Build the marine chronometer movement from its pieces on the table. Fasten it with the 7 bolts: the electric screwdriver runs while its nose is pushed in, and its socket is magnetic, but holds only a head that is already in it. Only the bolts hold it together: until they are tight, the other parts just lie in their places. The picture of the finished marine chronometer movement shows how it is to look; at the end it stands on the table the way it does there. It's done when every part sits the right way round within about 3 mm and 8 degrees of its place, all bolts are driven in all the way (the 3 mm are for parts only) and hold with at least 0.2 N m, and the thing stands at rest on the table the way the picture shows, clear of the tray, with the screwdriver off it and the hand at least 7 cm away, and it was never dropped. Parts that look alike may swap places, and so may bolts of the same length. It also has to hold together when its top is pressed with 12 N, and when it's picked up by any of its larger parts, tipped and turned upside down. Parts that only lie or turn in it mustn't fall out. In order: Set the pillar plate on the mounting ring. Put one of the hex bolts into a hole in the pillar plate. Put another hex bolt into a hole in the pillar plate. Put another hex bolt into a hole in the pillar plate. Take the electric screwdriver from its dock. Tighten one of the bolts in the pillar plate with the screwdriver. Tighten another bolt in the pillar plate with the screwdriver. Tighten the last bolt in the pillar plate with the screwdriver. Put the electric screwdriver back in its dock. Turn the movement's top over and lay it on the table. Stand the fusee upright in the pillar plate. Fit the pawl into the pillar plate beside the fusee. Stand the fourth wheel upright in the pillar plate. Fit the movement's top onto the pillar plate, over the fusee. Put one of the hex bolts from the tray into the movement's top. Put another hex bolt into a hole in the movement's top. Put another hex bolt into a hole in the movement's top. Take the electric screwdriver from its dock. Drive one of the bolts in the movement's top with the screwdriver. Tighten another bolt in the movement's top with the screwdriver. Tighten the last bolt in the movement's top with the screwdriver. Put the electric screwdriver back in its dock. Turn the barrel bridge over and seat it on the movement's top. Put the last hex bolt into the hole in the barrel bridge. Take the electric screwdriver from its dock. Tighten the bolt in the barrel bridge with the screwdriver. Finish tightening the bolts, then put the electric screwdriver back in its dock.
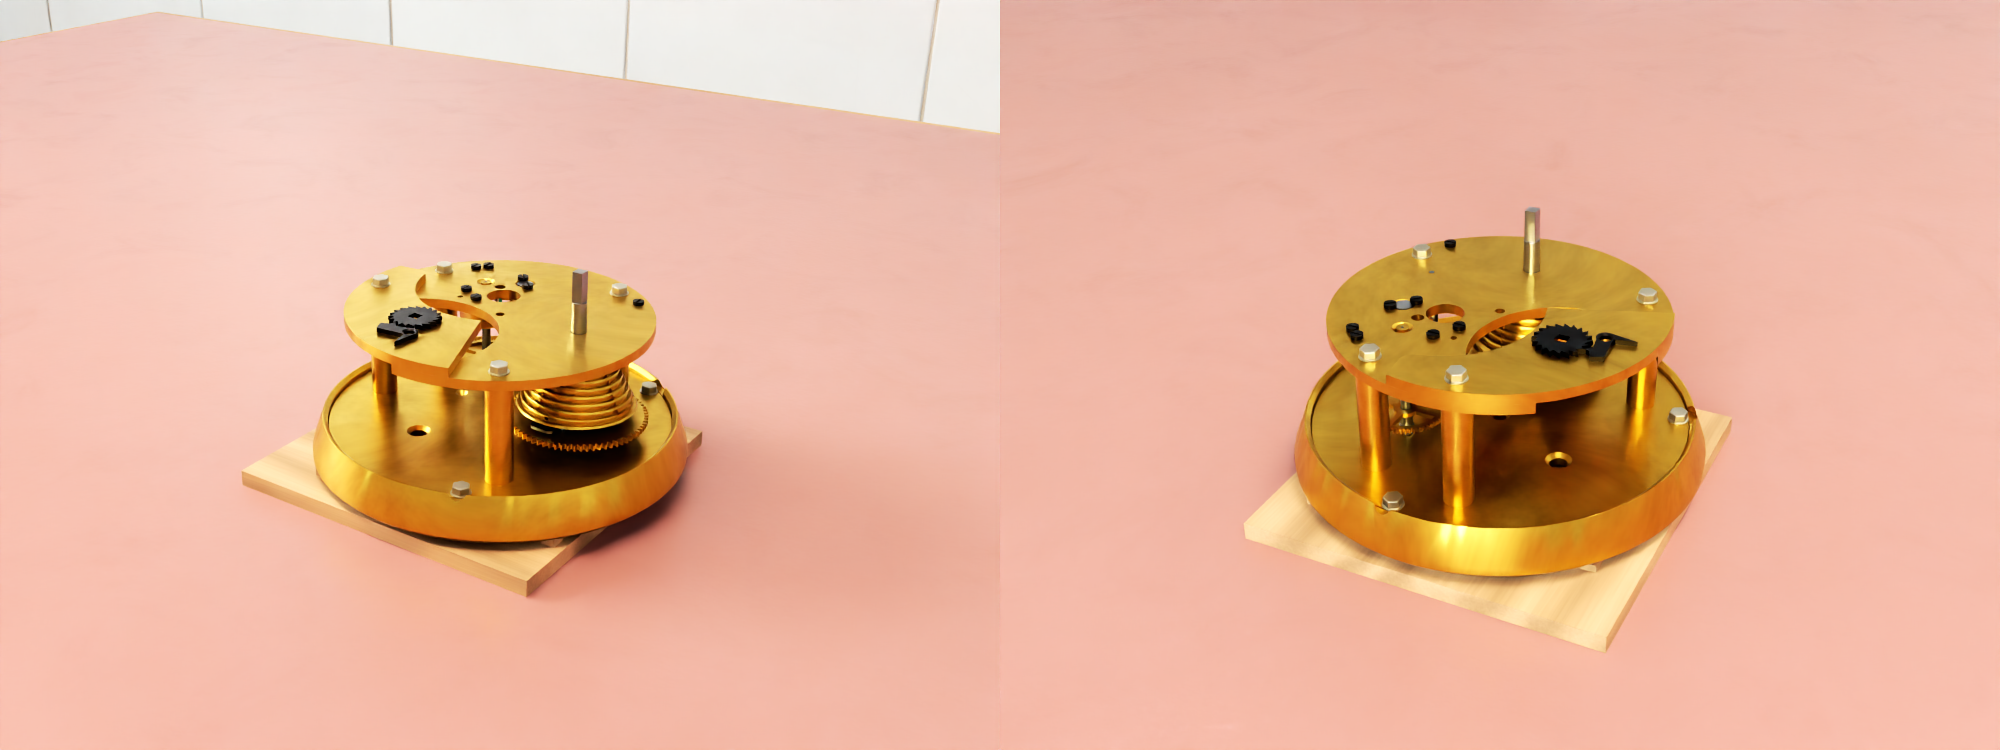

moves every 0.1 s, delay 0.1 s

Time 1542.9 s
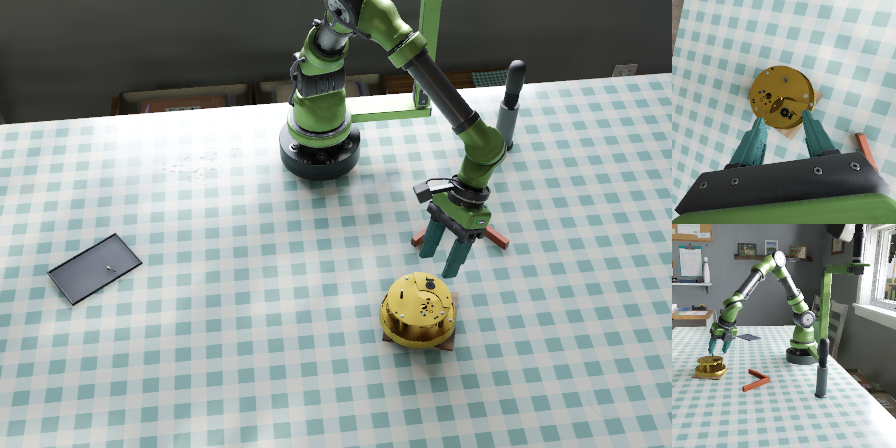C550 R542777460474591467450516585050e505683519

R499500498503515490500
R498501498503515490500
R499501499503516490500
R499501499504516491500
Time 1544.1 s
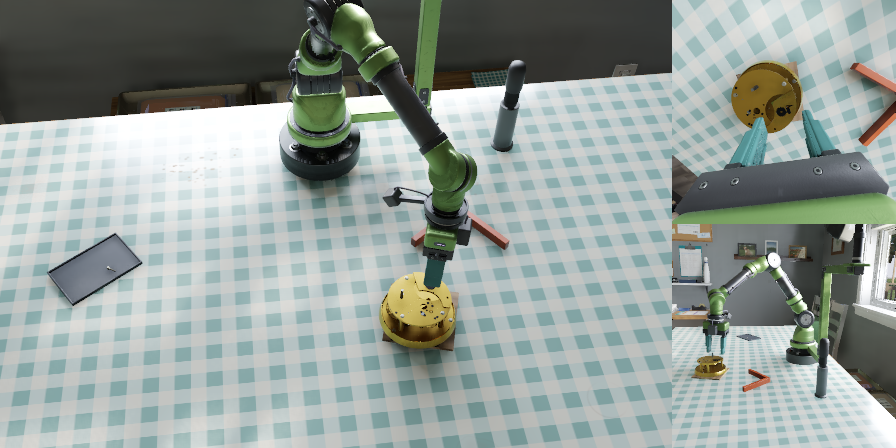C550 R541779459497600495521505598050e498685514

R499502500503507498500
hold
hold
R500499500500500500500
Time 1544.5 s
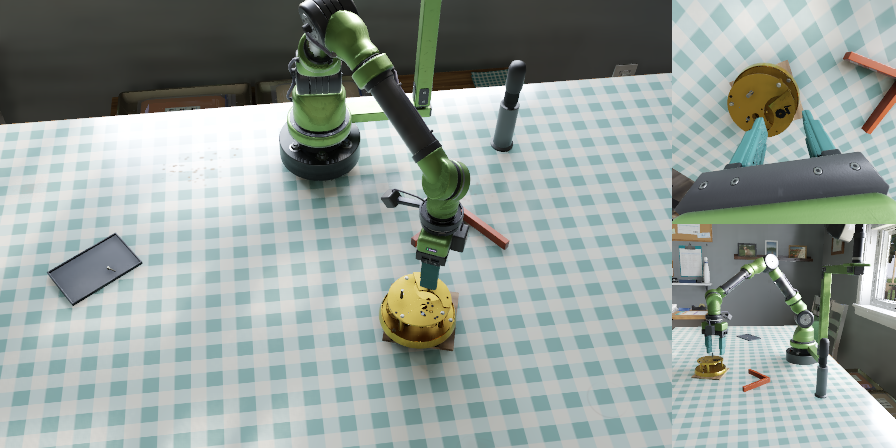C550 R541779458500600500532500595050e496686512

hold
R500500500
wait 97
R500502500
R501504500
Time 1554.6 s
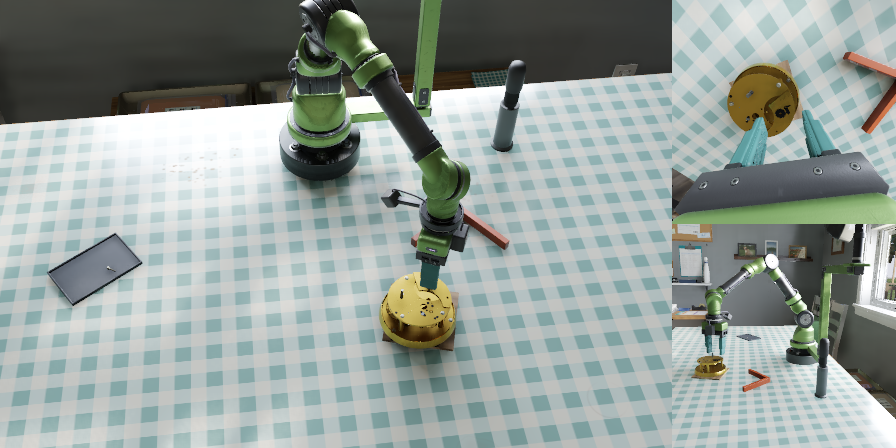C550 R541779459500600500532500595050e496686512

R500507500
R500510500
R500512500500501500500
R500513500
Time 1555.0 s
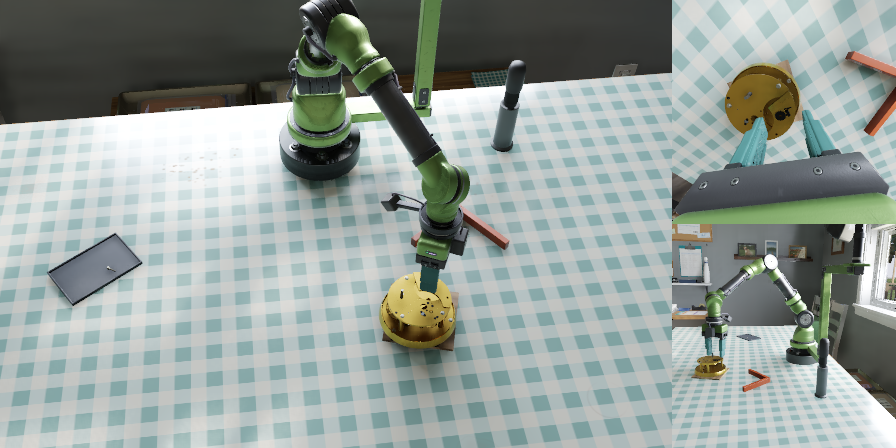C550 R541782458500600500532500595050e497687511

R499511500
R499509500
R500506500
R500503500
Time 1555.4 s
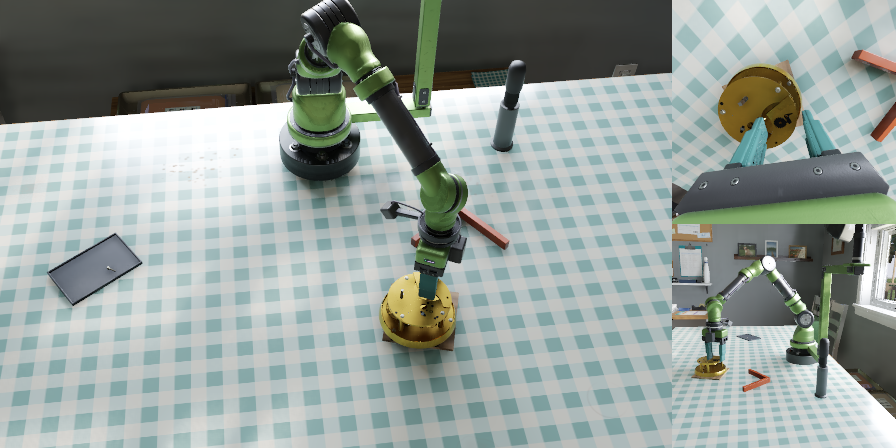C550 R540787458500600500533500594050e497689508

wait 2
R500500500500500500460
R500500500500500500460
R500500500500500500460
hold
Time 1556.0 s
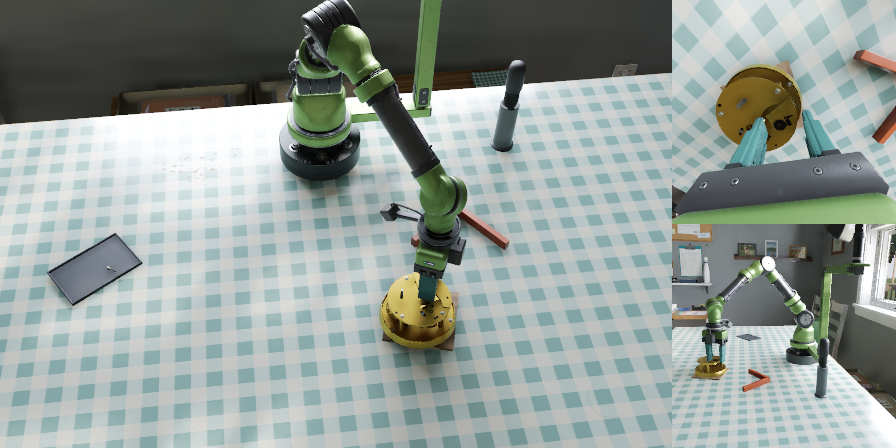C550 R540788458500600500533500595050e497689508

R500500500500500500460
R501500500500500500490
R501500500500500500490
R501500500500500500490
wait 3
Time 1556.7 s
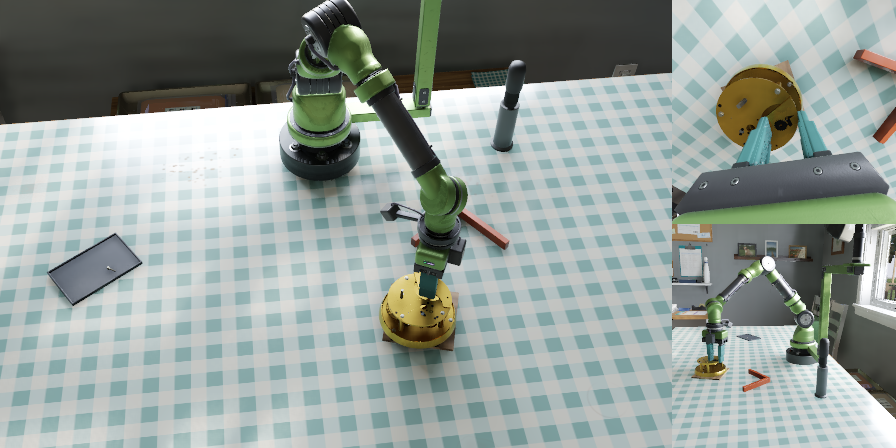C550 R540788458500600500533500594039e497689508

R500500500500499500500
hold
hold
hold
R501500500
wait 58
R500500500
R500499500500499500500
hold
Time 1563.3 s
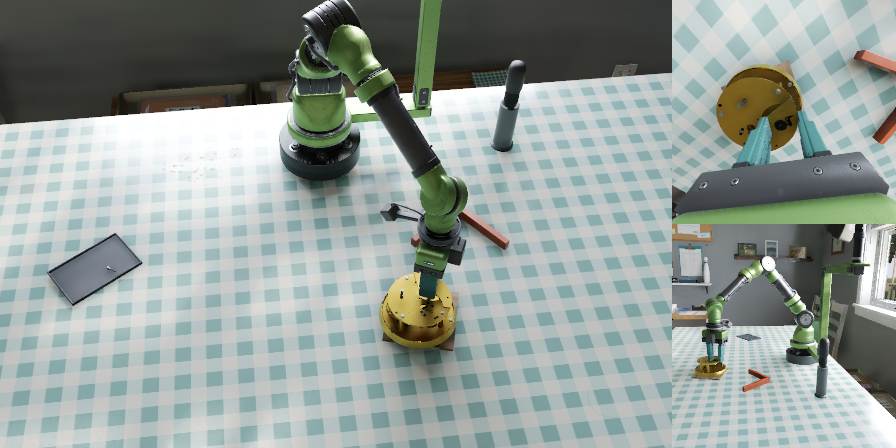C550 R540788458500600500532500595039e497689508

R500498501499499499500
R500499501
R499500500500499500500
R499501500
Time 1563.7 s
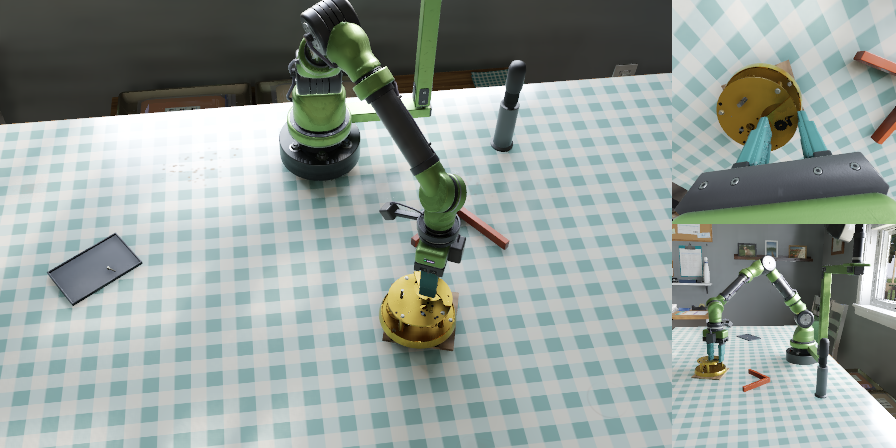C550 R540788459500600499531501595039e497688509

R499502500
hold
R499503500
hold
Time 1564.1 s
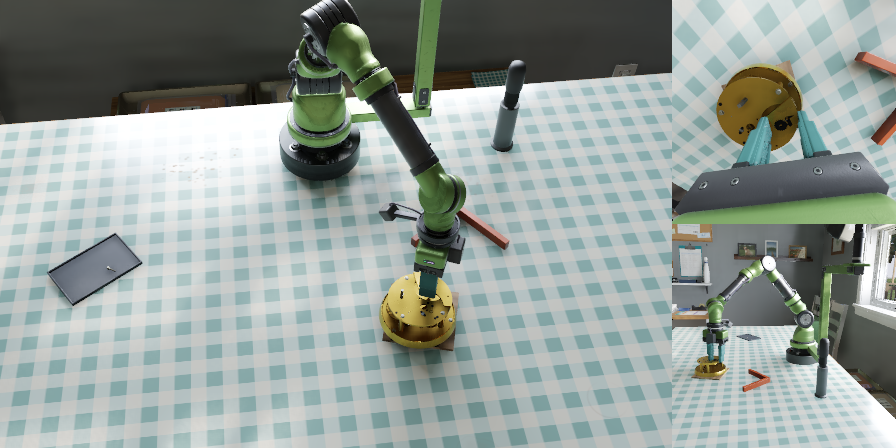C550 R540788459501600499531501595039e497688509

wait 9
R499503499
R500502499
hold
R500502500
hold
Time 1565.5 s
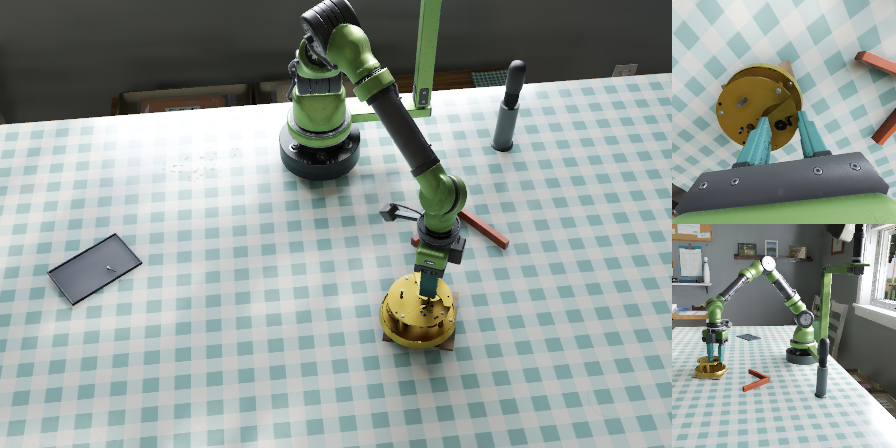C550 R540788458500600499531501595039e497689509

hold
R499502501
hold
R498502501
R498502500
hold
R499502499
hold
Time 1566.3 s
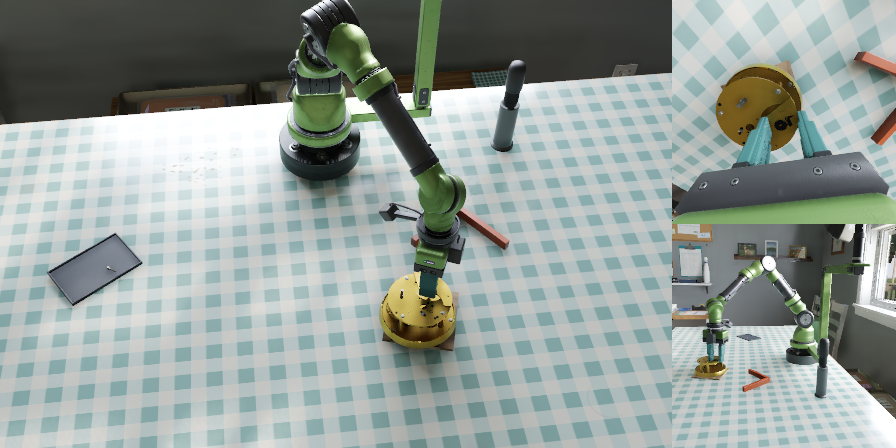C550 R540788459501600499531501595039e497688509

hold
R499502500
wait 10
R500502499
hold
hold
R500502500
R500503500
hold
R500503501
hold
R499502501
hold
hold
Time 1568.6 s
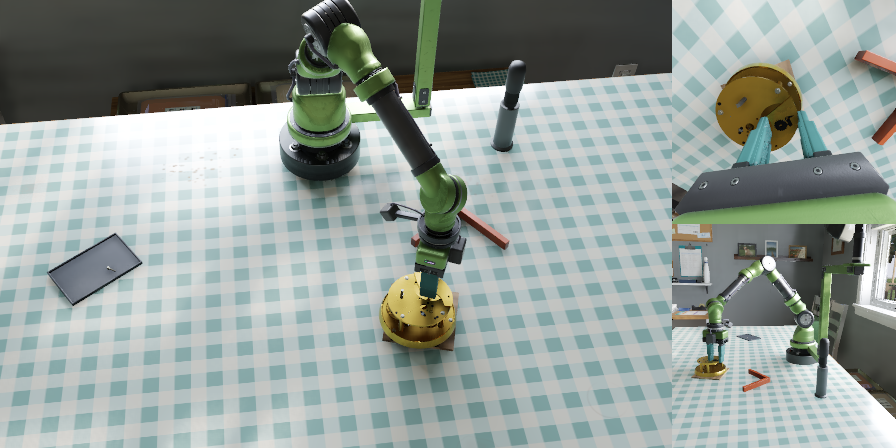C550 R541788459501600499531501595039e497688509

R499502500
R499502499
hold
R499502498
hold
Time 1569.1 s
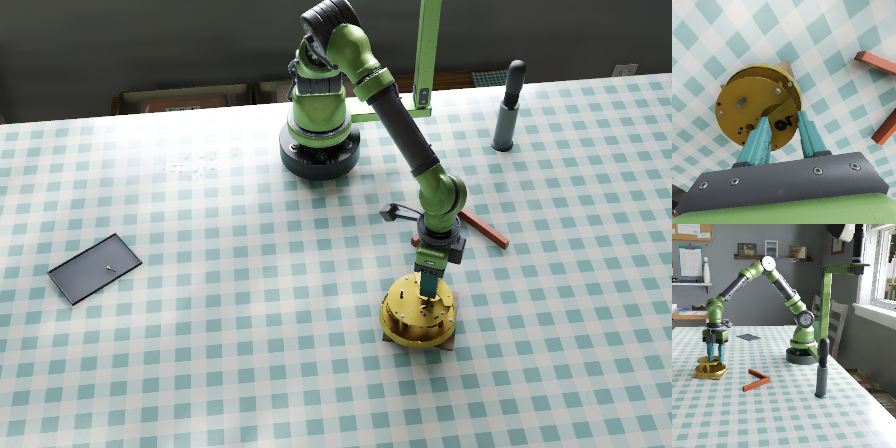C550 R541788459501600499531500595039e497689509

R499502499
hold
R500503500
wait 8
R500502500
hold
R500501500
hold
hold
R500500500
hold
R500500500500500500515
R500501500500500500508
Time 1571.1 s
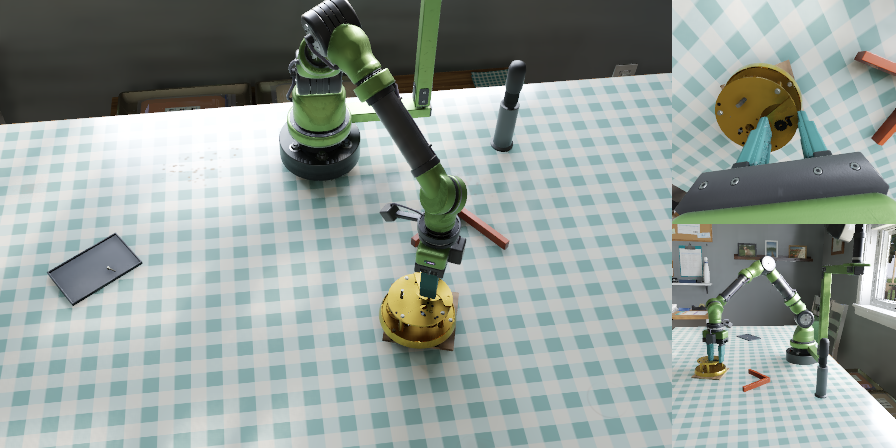C550 R541788459500600499531501595039e497689509

hold
hold
hold
hold
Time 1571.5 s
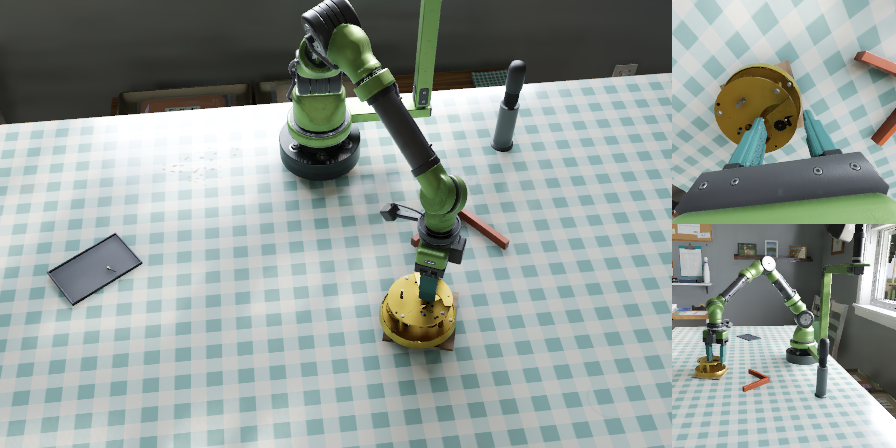C550 R541788459500600499531501595047e497689509

R500499500
R500498500
R500495500
R500491500
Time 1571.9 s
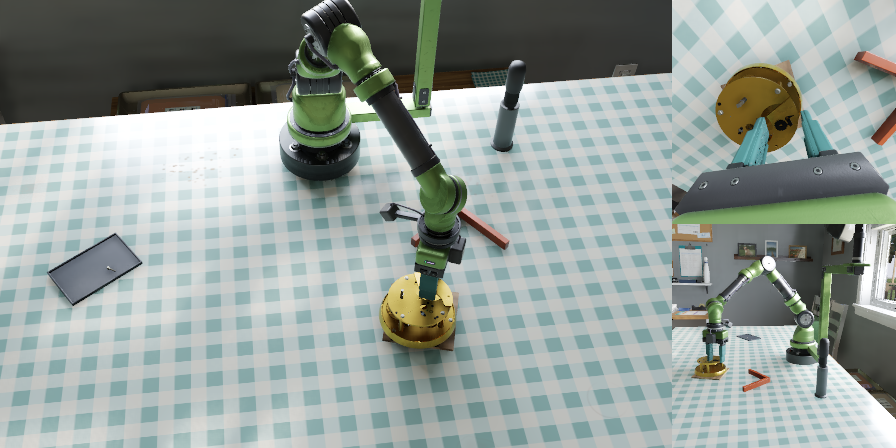C550 R541787459500600499531501595047e497688509

R500488501
R500487501
R500487500
R500488499
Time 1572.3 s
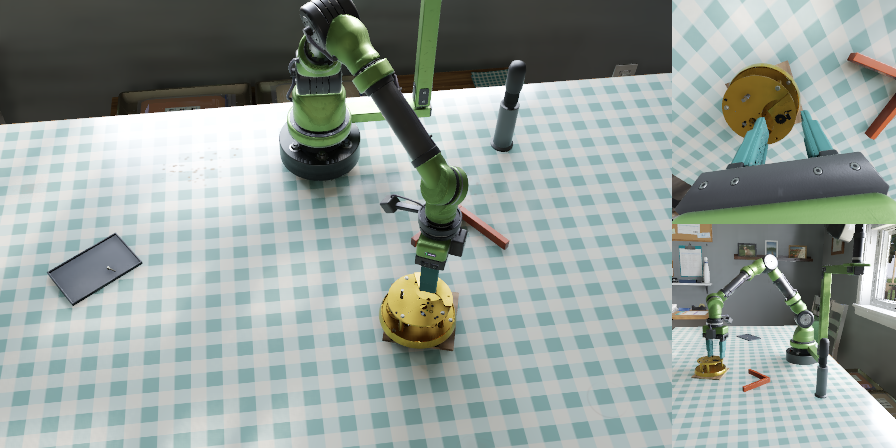C550 R541782459500600499531501595047e496686511

R501491500
hold
hold
hold
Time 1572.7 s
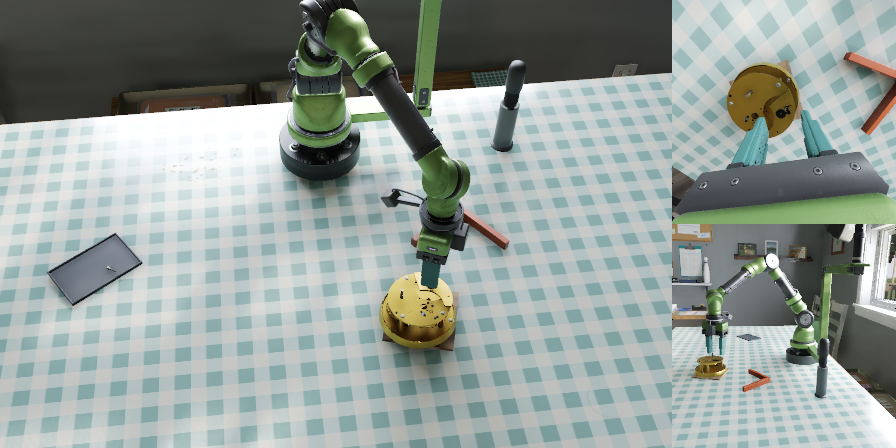C550 R541779459500600499531501595047e496686512

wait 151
R499502500
R499504499500500500503
R500506499499500500500
R501508499
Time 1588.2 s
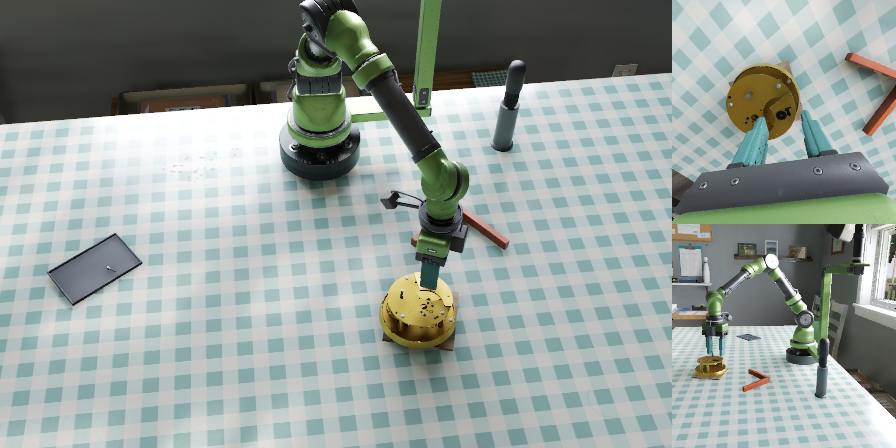C550 R540781459500600499531501595047e496686512

R500511500499500500500
R500513500499500500500
R500511500
R500508500
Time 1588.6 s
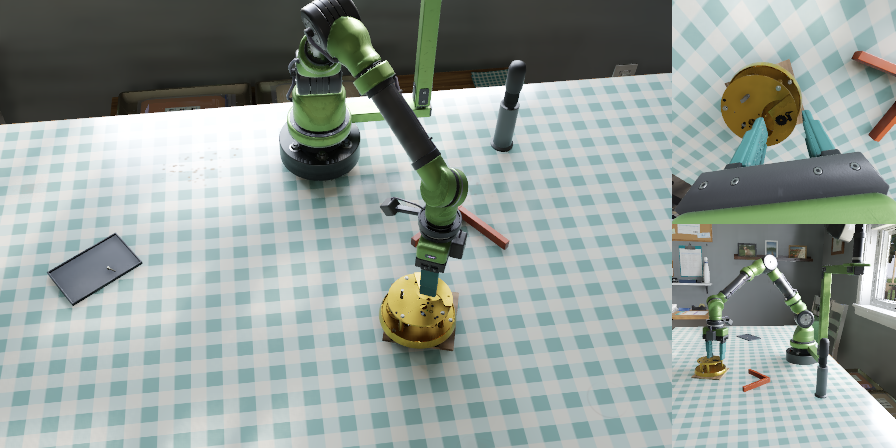C550 R541786459500600497531502595050e497687511

R500506500
R501504500
R501502500
hold
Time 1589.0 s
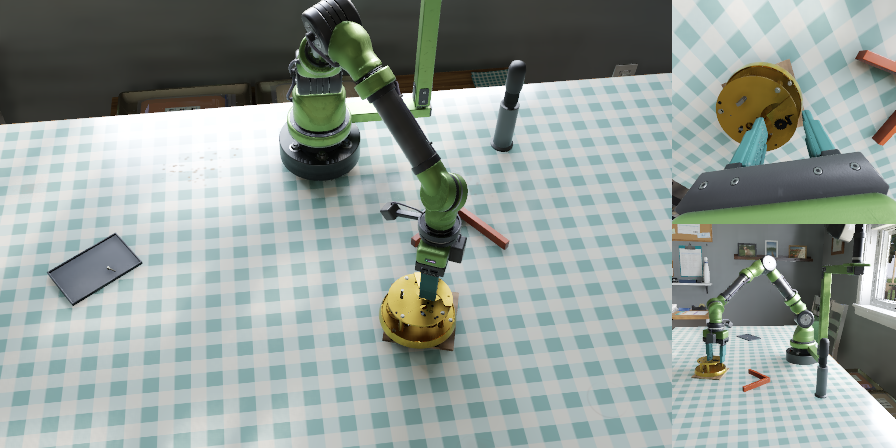C550 R541788459500600497531503595050e497688509

hold
R500500500500500500460
R500500500500500500460
R500500500500500500460
hold
R500500500500500500460
R499500500500500500490
